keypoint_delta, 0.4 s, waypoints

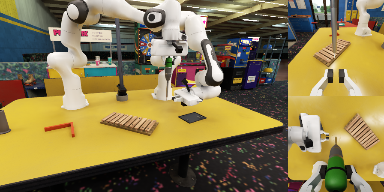R 133 58 777, 0 100 1, -95 0 -31, 36. L 184 269 792, -97 14 -21, -21 0 98, 11. Camera 401, 0 30 95, 100 -1 0

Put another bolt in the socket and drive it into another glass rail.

R471492496465499490534499512 L514487450524535608496535608
